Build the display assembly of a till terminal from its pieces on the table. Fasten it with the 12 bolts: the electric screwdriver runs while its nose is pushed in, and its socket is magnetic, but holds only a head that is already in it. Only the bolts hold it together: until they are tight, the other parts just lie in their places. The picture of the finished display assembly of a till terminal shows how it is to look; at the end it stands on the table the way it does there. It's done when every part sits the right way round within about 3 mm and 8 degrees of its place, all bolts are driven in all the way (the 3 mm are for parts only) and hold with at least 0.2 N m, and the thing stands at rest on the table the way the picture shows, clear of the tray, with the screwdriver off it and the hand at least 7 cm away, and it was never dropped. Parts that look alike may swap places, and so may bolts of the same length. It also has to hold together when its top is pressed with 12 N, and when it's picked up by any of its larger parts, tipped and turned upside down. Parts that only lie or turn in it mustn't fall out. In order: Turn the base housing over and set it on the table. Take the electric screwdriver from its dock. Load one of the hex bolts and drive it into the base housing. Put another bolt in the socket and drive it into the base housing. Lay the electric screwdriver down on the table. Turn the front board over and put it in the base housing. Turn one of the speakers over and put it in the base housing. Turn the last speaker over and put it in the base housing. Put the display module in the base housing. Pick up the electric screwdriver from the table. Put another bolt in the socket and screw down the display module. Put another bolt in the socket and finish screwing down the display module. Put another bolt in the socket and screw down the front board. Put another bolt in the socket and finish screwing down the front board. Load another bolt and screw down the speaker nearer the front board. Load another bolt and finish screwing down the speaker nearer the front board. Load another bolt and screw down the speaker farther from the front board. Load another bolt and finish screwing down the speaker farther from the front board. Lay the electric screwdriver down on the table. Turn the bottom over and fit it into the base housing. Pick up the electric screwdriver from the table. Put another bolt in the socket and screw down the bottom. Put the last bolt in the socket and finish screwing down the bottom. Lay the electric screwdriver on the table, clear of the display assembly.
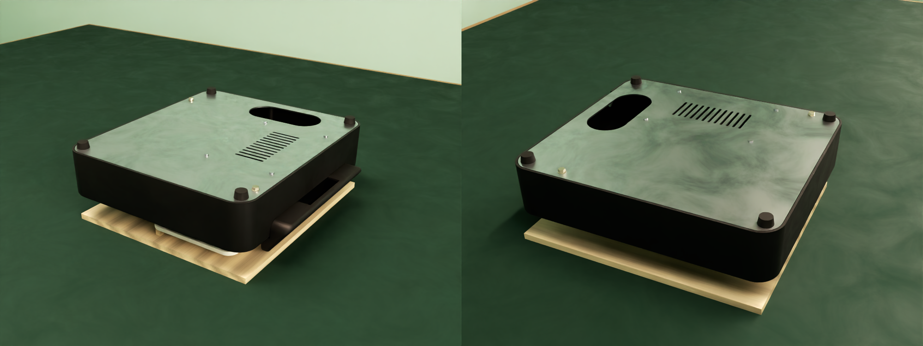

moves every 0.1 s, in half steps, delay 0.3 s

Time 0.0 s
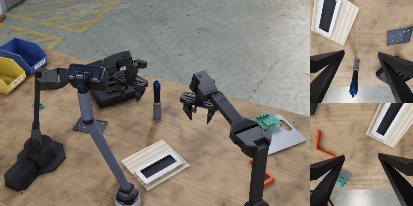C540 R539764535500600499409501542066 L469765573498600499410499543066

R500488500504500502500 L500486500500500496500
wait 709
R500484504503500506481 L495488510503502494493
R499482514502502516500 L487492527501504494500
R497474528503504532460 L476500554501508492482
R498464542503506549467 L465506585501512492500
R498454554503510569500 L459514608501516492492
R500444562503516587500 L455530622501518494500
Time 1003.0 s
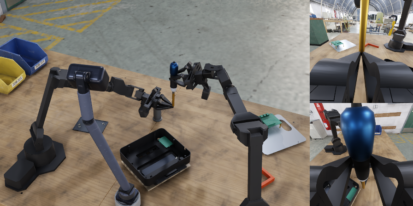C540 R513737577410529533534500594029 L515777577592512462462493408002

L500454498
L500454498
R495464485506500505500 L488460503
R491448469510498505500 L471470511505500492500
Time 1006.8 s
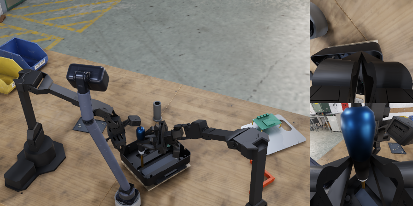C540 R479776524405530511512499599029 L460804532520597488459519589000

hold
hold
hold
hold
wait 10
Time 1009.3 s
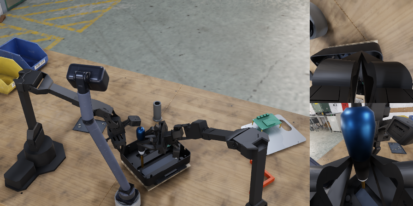C540 R479776524405530511512500599029 L460804532520597488459519589000

hold
hold
hold
hold
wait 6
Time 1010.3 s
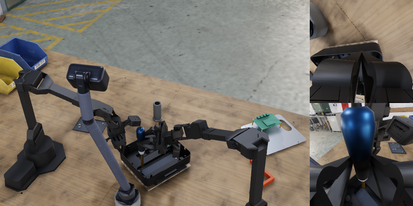C540 R479776524405530511512500599029 L460804532520597488459519589000

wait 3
R496488496 L502492500
R495492491 L502488500
R495496491 L502486500
R493496493
R494494495 L504486500
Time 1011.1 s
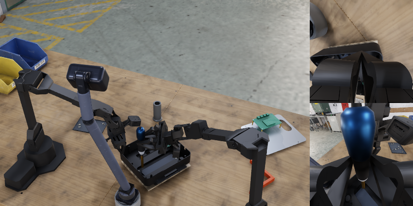C540 R479776524405530511512499599029 L460804532520597488459519589000

R494492497
R494492499
R494492499
R494492499
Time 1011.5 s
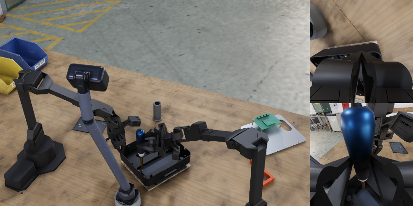C540 R478778523405529511511499599029 L460804532519598488459519589000

R494490497
R494488497
R494486497
R494486497
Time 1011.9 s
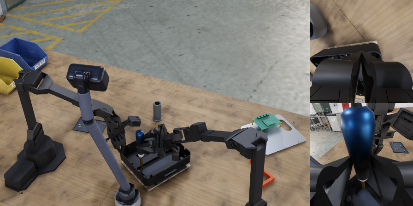C540 R478779523405529511511500599029 L460804532519598488459519589000

R494486499
R497482506
R499480512
R499478514
hold
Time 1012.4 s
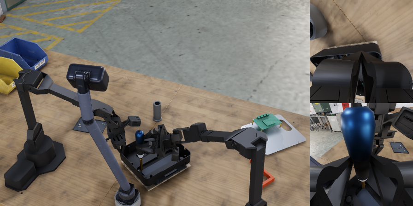C540 R478779523405529511511499599029 L460804532519598488459519589000

R495474510
R491474505
R490474503
hold
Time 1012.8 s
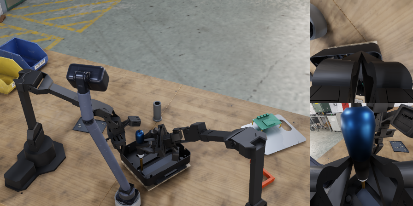C540 R478779523405530511511501599029 L460804532519598488459519589000

hold
hold
hold
hold
hold
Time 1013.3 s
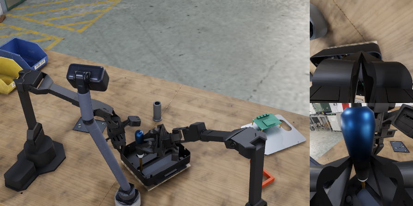C540 R477779523405530511511500599029 L460804532519598488459519589000

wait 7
R493474507
R493476507
R496478504
R500478502
R500480504
R499484506
R499484506
R498482504
R494474501
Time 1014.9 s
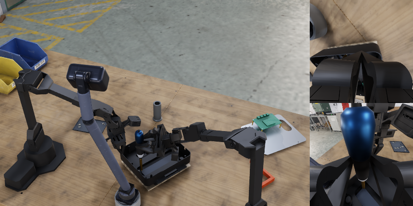C540 R477780523405530511511500599029 L460804532519598488459519589000

R490466499
R490464499
R492464501
R497470508
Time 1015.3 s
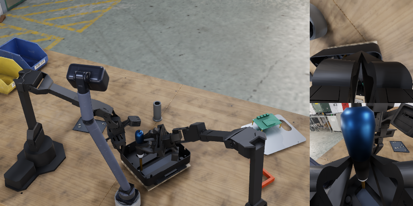C540 R477780524405530511511501599029 L460804532519598488459519589000

R501476514
hold
R499476510
R496468500
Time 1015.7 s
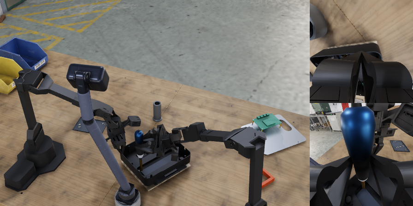C540 R477780524405531511511501599029 L460804532519598488459519589000

R495462493
R493462491
R495462493
R498468496
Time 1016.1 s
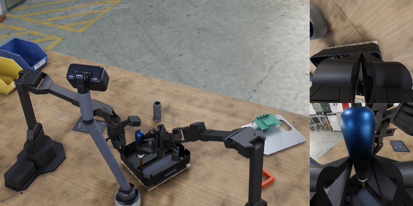C540 R477780524405531510511501599029 L460804532519598488459519589000

R502472498
hold
hold
hold
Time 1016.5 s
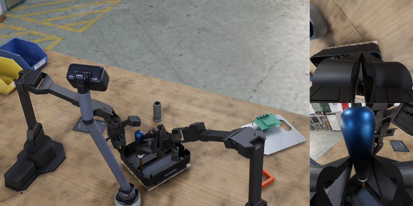C540 R477780524405531511512501599029 L460804532519598488459519589000

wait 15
L506486501
R500474498
R500476498
R502480498
R502482496
R500484496
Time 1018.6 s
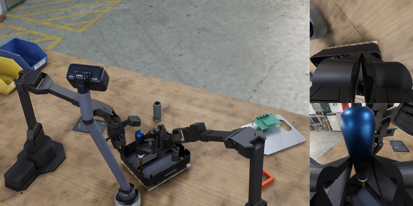C540 R478780524405530511512501599029 L460804532519598488459519589000

R501488494
R502492496
R503494494
R503494494
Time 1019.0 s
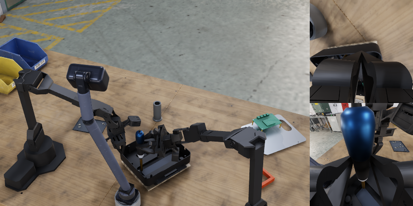C540 R478780524405529511512501599029 L460804532519598488459519589000

R501496494
hold
R499498494
hold
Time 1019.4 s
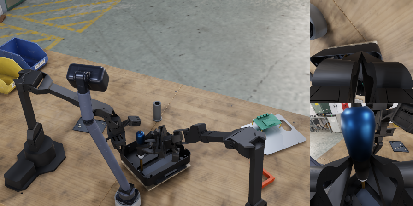C540 R478781524405529511512500599029 L460804532519598488459519589000

R499498494
R497500492
R497500494
R498502496
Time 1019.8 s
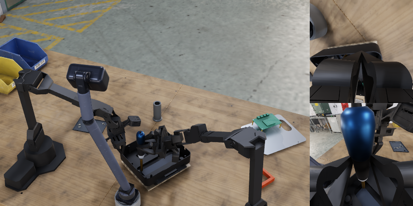C540 R478781524405528512512500599029 L460804532519598488459519589000

R498502498
R498504498
hold
R501506494
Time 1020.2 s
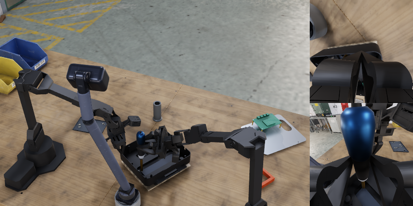C540 R479781524405528512512500599029 L460804532519598488459519589000

R501508494
R499510494
R496510496500498498500
R496510498498498496500
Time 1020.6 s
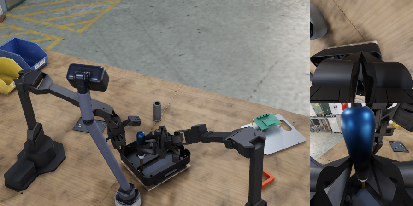C540 R479781524405528512512500599029 L460804532519598488459519589000

R494510497
hold
R494510499498500496500
R494510497499500494500
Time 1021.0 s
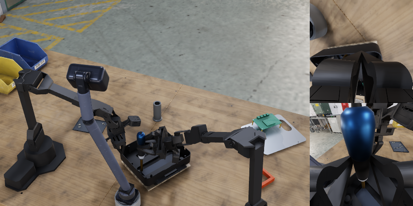C540 R479782523405527512512499599029 L460804532519598488459519589000

R494510497
R494510499499498494500
R494510499
R494510499497498494500
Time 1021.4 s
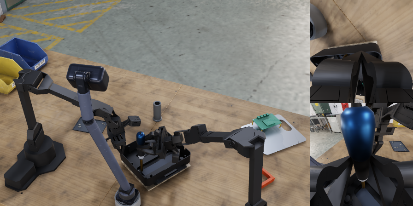C540 R478782524405528512512500599029 L460804532519598488459519589000

hold
R496512498
hold
hold
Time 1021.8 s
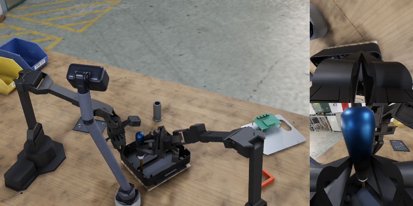C540 R478782524405530511512501599029 L460804532519598488459519589000

L506492503
R498510500 L506502505500498496500
L506508505
L504512504
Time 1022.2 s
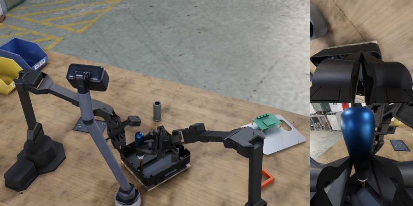C540 R477782524405531511511500599029 L460804532519598488459519589000

L502512504
L498512502500500500500
L498510502500500502500
L498508502
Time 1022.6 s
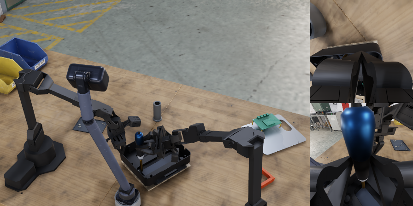C540 R477782524405531511511501599029 L460805532520597488459519589000

hold
hold
hold
hold
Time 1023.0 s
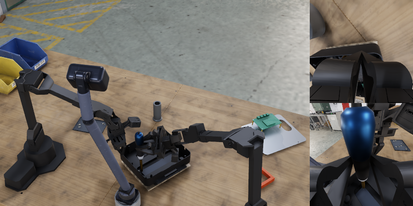C540 R477782524405531510511500599029 L460806533520597488459519589000

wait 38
R500502498500500500500
R504482498504500504500 L498504500
R504460498509502509500
R502438500513500511500
R496428502515500514500
R496420502
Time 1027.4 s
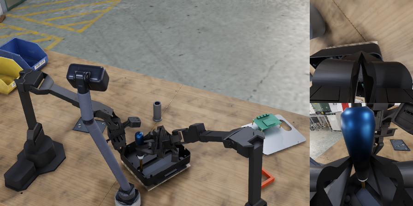C540 R477782524405531511512501599029 L460806533520597488459519589000

R496416502
R496414500513500509500
R498424498507498507500 L500490500500500500500
R498420496 L506458501500500496500
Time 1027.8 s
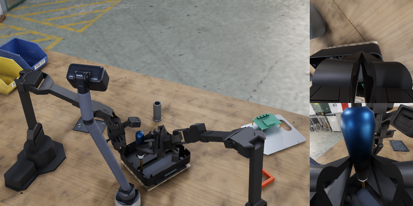C540 R478781524405530511512501599029 L460806533520597488459519589000

R498400496 L501436510501498494514
R502372496 L486432535502492496508
R509354507 L469438563502486496506
R525354531511502507500 L452456594504480500500
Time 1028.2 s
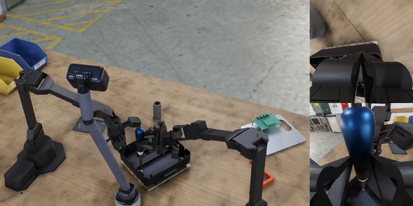C540 R478775524405529511512500599029 L460806533519597488458519589000

R542372561511506507500 L434476612506476505500
R558404586510510505500 L426492617507476507500
R564424599508514503500 L422500617507474507500
R564434603506514503500 L424506615505474507500
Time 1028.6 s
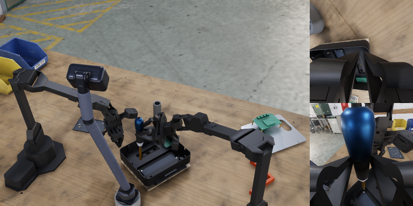C540 R478762525405529510511501599029 L456799540519598491453517587008

R562436603504514502500 L424510617503474506500
R564432601506512505500 L424516617503474508500
R564432599508512505500 L424522617501474508500
R565434595508512503500 L426532615501474510500
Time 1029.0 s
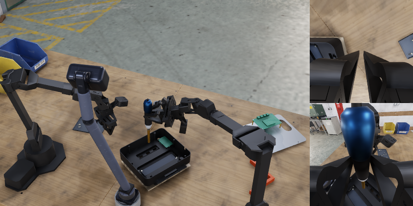C540 R488752539406529517518500598029 L444800559514599497440511580008

R559434587506512503500 L428538613499474510500
R556436578506510503500 L430544611499474510500
R551438572506508503500 L432544612497476508500
R548444565508508503500 L440542614499476506500
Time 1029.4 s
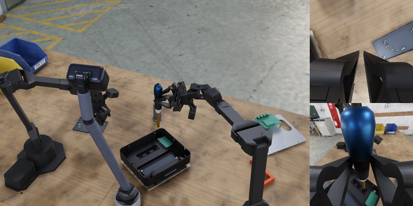C540 R498746555407529524525500597029 L432804578509600499429507570008

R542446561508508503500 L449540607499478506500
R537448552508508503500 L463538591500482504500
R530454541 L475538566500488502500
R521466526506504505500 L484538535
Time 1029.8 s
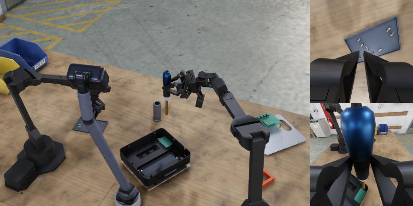C540 R507740568409529529530500595029 L421812596503600498420504560008

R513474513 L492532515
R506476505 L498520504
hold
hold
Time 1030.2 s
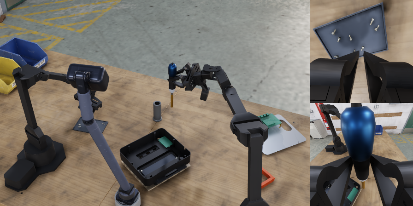C540 R512738576410529532534499594029 L415819607500600496415502553008

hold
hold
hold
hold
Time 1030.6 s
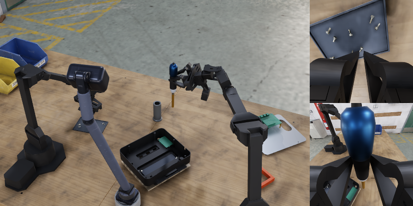C540 R513739577410529533534500594029 L415821607501600497415502553008

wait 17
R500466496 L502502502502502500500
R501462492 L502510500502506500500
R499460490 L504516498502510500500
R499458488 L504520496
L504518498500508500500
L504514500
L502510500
